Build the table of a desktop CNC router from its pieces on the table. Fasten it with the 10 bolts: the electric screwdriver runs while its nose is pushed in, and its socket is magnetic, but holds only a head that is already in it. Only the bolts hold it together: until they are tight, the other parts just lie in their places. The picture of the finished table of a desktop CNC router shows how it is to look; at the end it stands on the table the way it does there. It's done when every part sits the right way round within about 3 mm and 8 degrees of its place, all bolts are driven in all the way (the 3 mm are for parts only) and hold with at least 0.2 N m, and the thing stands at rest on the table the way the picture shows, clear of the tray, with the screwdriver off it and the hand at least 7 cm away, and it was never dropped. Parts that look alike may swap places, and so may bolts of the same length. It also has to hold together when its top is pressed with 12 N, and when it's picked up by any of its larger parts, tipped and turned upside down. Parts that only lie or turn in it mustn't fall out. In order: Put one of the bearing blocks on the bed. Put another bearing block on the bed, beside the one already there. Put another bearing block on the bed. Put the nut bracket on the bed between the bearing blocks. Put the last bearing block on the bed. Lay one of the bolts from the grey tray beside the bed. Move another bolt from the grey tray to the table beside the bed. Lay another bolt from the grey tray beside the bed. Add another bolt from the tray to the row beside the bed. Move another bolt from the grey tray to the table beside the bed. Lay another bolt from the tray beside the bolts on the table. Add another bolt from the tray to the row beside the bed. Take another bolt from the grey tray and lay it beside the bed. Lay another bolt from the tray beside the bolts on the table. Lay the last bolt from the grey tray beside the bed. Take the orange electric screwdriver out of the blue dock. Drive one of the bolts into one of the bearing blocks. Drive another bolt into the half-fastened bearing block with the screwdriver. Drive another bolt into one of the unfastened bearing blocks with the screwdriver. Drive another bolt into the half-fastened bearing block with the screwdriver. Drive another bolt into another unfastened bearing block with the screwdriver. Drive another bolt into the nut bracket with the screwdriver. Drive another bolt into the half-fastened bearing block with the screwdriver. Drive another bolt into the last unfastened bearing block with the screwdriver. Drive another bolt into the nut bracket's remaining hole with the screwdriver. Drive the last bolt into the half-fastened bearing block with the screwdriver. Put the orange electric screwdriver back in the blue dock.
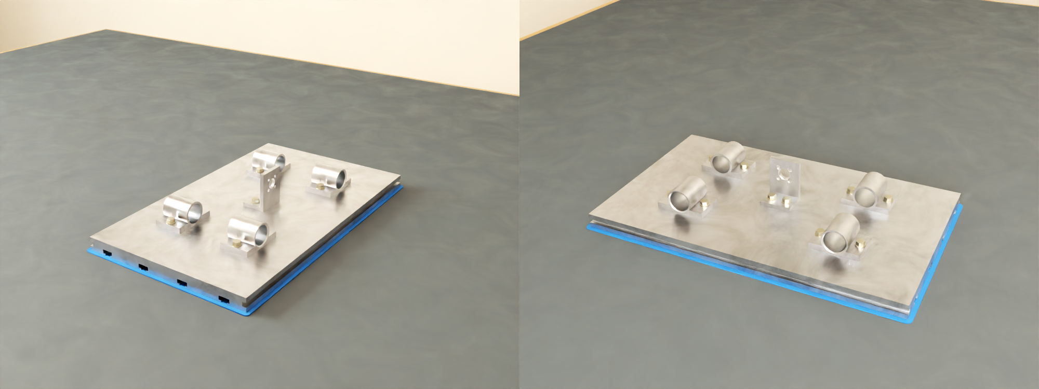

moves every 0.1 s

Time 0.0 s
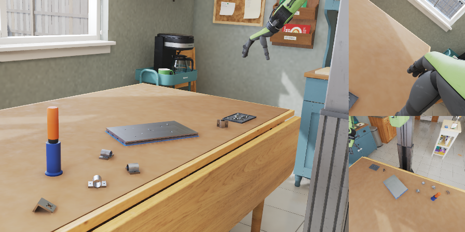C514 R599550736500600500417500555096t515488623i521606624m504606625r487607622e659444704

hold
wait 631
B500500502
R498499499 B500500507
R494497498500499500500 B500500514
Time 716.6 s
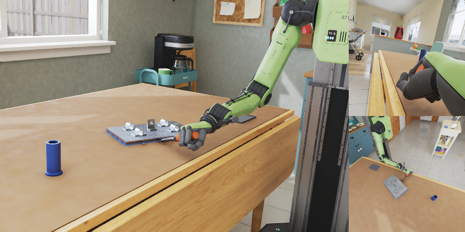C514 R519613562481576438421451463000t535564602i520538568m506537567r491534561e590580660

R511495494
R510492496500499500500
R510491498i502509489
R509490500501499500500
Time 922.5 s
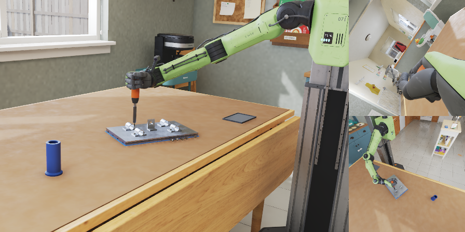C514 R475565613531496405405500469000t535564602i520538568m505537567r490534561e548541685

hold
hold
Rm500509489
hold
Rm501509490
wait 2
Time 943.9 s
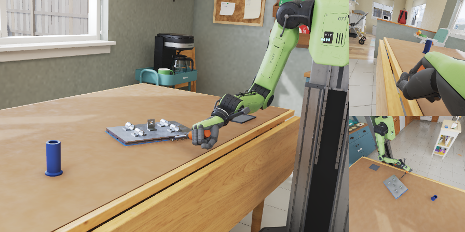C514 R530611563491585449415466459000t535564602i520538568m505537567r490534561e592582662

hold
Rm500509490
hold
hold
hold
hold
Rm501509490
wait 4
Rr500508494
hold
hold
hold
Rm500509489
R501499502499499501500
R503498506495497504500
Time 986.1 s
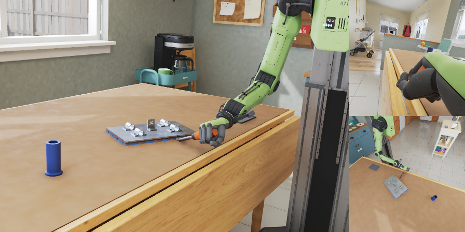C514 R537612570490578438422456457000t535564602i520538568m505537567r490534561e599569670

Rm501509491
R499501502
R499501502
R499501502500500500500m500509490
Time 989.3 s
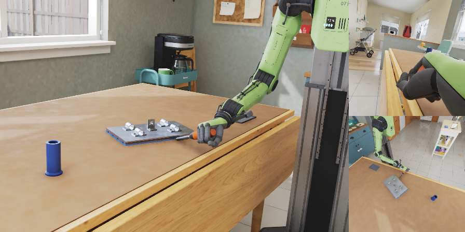C514 R535612571489578438423454456000t535564602i520538568m505537567r491535561e598568672

hold
R501501503500500499500
R499501502501501498500m501509490
R500500501r499507493
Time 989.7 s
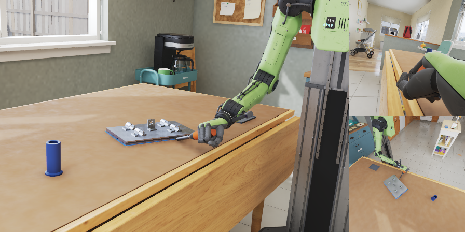C514 R536612571489578438423454456000t535564602i520538568m505537567r491535561e598568672

R502500501i502508489
R504498499
R505496497
R506494496
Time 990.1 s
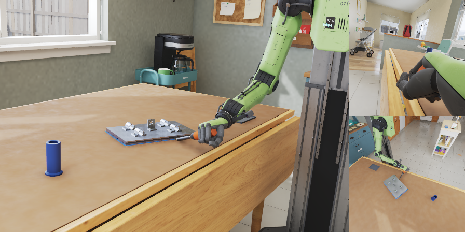C514 R536612570489578439422455456000t535564602i520538568m506537567r490534561e598568671

R506493495500500499500
R507491496m500509490
R508490498
R508490501
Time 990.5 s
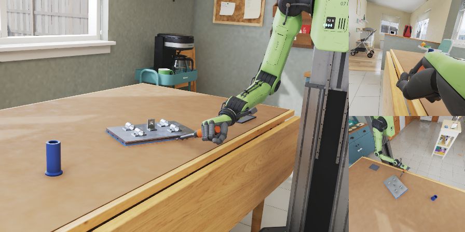C514 R539609569490578438422456456000t535564602i520538568m506537567r490534561e600569671

R507490503500499500500i501508489
R505493503r500508494
hold
hold
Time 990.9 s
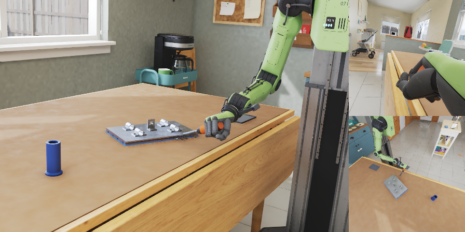C514 R541606570491578438422456456000t535564602i520538568m506537567r491534561e601568673

hold
Rm499509490
hold
hold
hold
hold
Ri501509489m500509490
hold
hold
hold
hold
Rm501509490
Rr499508493
hold
hold
hold
Rm500509490
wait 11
Rr499508494
hold
hold
Rm499509490
R500498499502500500500
R501496499504501499500
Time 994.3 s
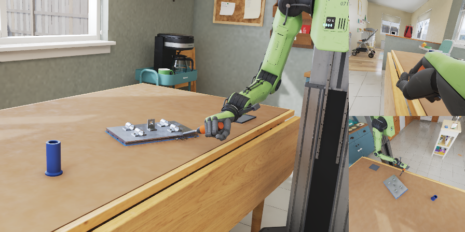C514 R541606570491579439422457456000t535564602i520538568m505537567r490534561e601568673

R501493499506502497500m500509490
R503491499508503496500
R504490500509503496500
R504490501509502496500
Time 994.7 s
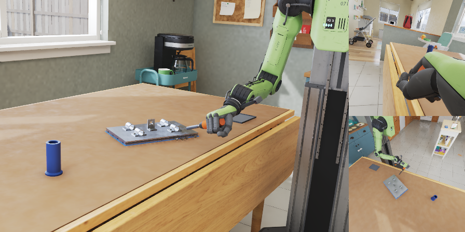C514 R543603570494585448418466454000t535564602i520538568m505537567r490534561e601569672

R504490502509502497500
R504491503508502497500r500508493
R504492503506502497500m501509490
R502496502503501499500
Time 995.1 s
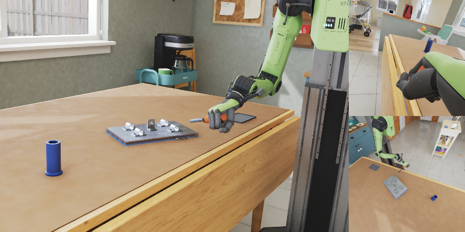C514 R544600572496590456415474453000t535564602i520538568m505537567r491534561e601569670

hold
hold
hold
R500499500
R500501500
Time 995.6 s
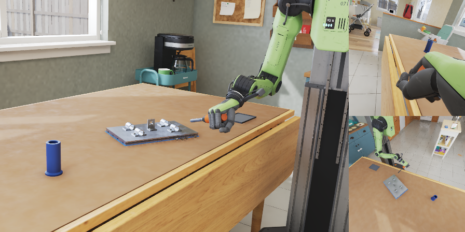C514 R544600572497590457415474453000t535564602i520538568m506537567r491534561e601569670

R500507500m500509490e499509501
R500515501e499519501
R500521501e499525501
R499524500e499526500
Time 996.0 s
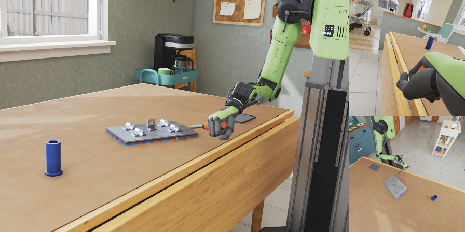C514 R544607572497590457415474453000t535564602i520538568m506537567r491534561e601576670

R499523500e499525500
R500518500e499521500
R500510500
hold
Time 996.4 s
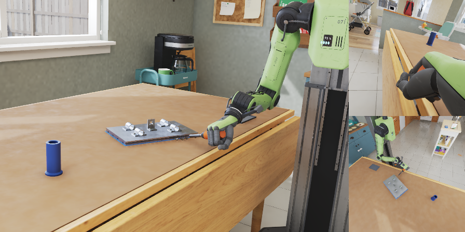C514 R544614572497590457415474453000t535564602i520538568m506537567r491534561e601584670

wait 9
Rr499508493
hold
hold
hold
Rm499509490
hold
hold
Rm500509490
hold
hold
hold
hold
Rm501509490
hold
hold
hold
hold
hold
hold
Rm500509490
R499498500
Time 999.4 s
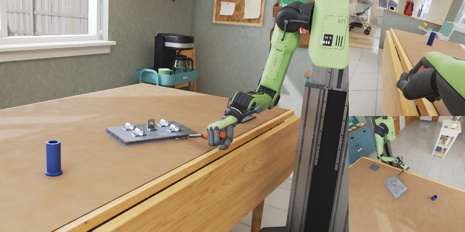C514 R544614572497590457415474453000t535564602i520538568m506537567r490534561e601584670

R499497499
hold
hold
hold
hold
hold
hold
hold
Ri502508489
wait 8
Ri501509489r500508494
hold
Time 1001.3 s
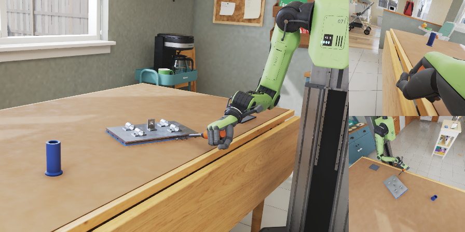C514 R544614571496590457415474453000t535564602i520538568m506537567r491534561e601584669

R500498503497499502500
R502497506493497505500
R503497508493496505500
R503498507494497504500
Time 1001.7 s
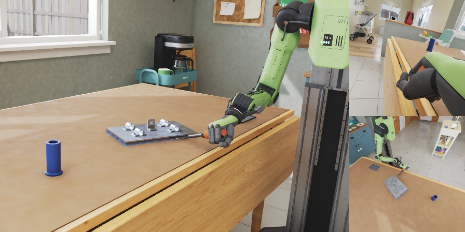C514 R545613573494585448419466453000t535564602i520538568m506537567r491535561e601582675

R502500503
R501502501
R500502500
hold
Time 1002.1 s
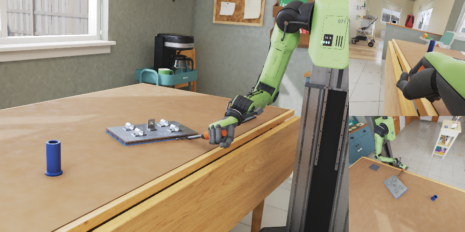C514 R545614574494584447419464453000t535564602i520538568m506537567r491535561e601581677

R500501501
R499501501
R499501501
R499501501r499507493
